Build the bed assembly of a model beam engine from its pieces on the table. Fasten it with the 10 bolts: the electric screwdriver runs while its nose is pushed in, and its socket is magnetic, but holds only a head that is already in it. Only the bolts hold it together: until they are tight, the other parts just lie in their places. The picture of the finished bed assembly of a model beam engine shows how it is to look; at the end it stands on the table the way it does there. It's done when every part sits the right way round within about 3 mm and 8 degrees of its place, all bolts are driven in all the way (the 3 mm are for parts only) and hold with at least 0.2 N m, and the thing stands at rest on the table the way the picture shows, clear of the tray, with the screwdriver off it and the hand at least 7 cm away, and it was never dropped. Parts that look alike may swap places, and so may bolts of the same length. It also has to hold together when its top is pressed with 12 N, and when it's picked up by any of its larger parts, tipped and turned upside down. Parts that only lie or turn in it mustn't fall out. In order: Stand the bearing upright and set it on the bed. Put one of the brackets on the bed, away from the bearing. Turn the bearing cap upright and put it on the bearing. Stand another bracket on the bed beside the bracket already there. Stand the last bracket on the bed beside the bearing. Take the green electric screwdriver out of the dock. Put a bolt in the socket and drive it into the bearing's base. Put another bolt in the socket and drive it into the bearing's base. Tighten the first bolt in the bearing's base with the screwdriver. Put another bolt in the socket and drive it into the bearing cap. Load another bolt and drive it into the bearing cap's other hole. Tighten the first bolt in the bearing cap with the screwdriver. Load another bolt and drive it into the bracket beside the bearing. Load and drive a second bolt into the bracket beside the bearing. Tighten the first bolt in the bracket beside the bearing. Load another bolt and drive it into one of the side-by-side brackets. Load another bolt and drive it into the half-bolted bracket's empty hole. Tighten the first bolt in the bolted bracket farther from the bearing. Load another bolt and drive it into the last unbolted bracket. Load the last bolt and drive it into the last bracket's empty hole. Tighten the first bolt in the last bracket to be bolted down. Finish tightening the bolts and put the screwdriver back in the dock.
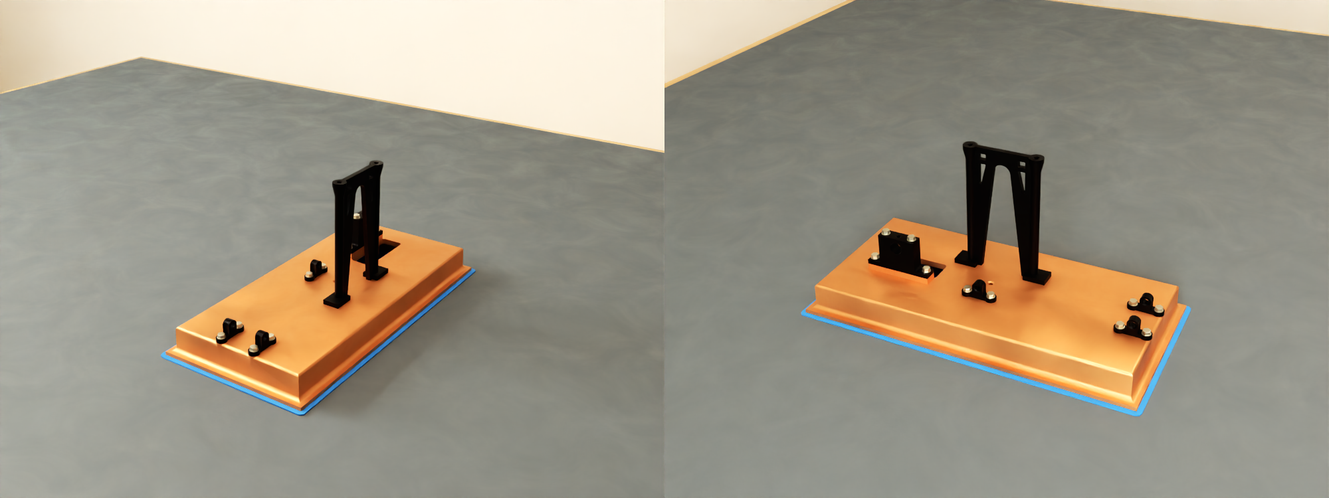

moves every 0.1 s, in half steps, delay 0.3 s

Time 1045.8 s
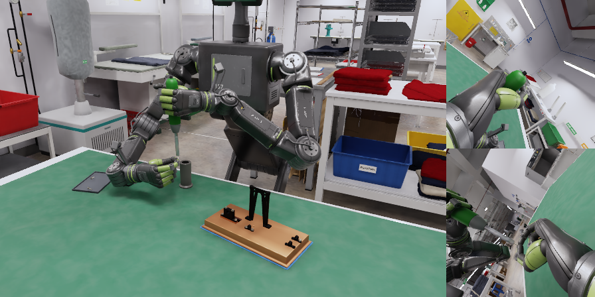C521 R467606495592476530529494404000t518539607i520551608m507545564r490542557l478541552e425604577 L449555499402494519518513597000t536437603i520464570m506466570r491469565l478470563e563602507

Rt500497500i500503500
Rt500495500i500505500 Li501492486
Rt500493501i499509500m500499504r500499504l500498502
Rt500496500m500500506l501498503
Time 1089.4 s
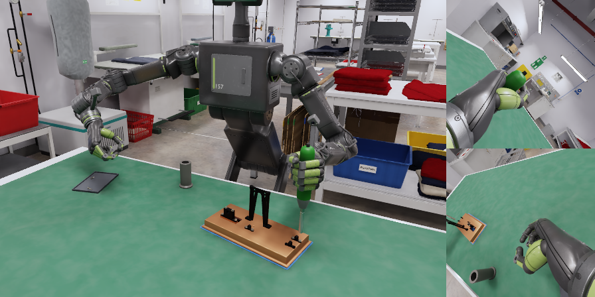C521 R417606510581558496470536411003t518534606i518560608m506544574r490540566l479539560e388566610 L534581427415494448447512584000t535437603i520464570m505466570r491469565l478471563e602607533

R464516530518524522500
R463518526519524520500e496482509 Lm500488489
R463518524519524518500
R465518524517526519500
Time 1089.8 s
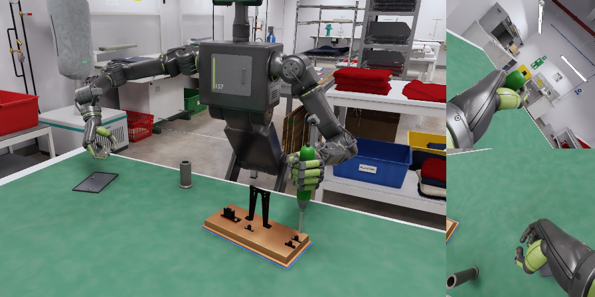C521 R407611518568573494447542426003t518534606i518560608m506544574r490540566l479539560e386560616 L534581427415494448447512584000t535437603i520464570m505466570r491469565l478471563e602607533

R467520524517528519500
R469522525517528517500
R469522523515528517500
R474520522515528519500
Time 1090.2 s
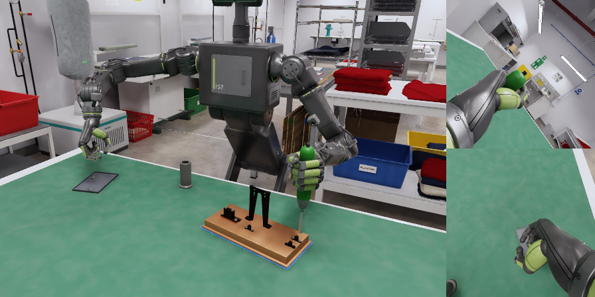C521 R398616523555583493428543445003t518534606i518560608m506544574r490540566l479539560e386558617 L534581427415494448447512584000t535437603i520464570m505465570r491469565l478471563e602607533

R478520522515528519500
R478518522513528517500
R480516521513530517500
R484516519513530519500
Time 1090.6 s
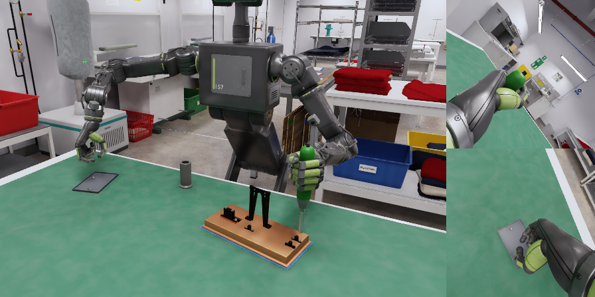C521 R391621528542591492413537467003t518534606i518560608m506544574r490540566l479539560e386559616 L534581427415494448447512584000t535437603i520464570m505465570r491469565l478471563e602607533

R489516518513528521500 Ll501490484
R493514515511528520500
R495512515509528520500
R497512516508528522500
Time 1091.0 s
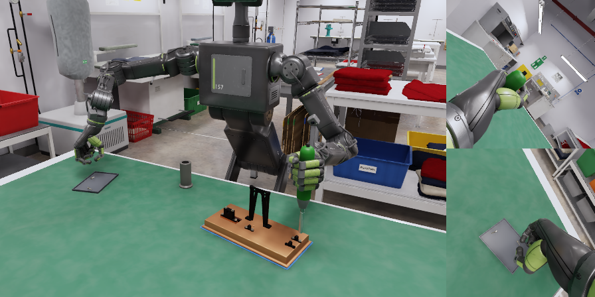C521 R387625532530595493405529489003t518534606i518560608m506544574r490540566l479539560e386560614 L534581427415494448447512584000t535437603i520464570m505465570r491469565l478471563e602607533

R497512514508528522500
R498514512509526520500
R498520512507522516500 Ll500490485
R498528510504512509500e506510481 Lm500489489
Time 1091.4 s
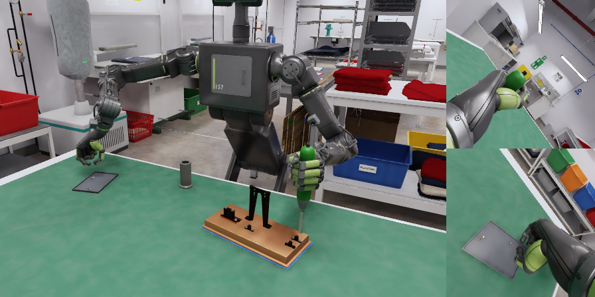C521 R385629535511599496402511514003t518534606i518560608m506544574r490540566l479539560e387565606 L534581427415494448447512584000t535437603i520464570m505465570r491469565l479470563e602607533

R499526506501504504500
R500512502
hold
hold
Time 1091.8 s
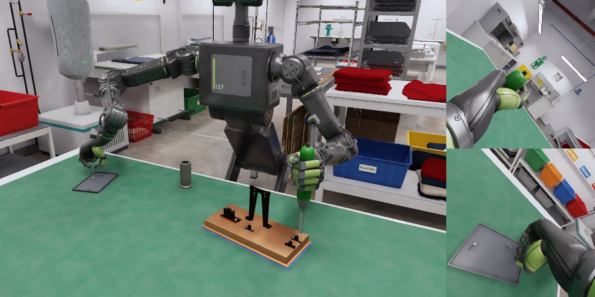C521 R384634537501600500404501527003t518534606i518560608m506544574r490540566l479539560e388567602 L534581427415494448447512584000t535437603i520464570m505465570r491469565l479470563e602607533

hold
R500498502
Lr498487489
hold
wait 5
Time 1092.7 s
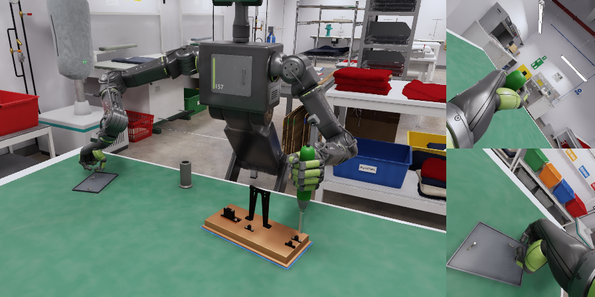C521 R383636537501600500404501527003t518534606i518560608m506544574r490540566l479539560e388568602 L534581427415494448447512584000t535437603i520464570m506465570r491469565l479470563e602607533

hold
Lr499488488
hold
hold
hold
hold
hold
hold
hold
Ll500491485
hold
hold
hold
hold
hold
hold
hold
hold
hold
hold
hold
hold
Ll500490485
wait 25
Ll501490484
hold
hold
hold
hold
R500502498500498500500
R500510490500496500500
R500518488500494502500 Ll500490485
R499520492
R501516496500498500500
R500510498
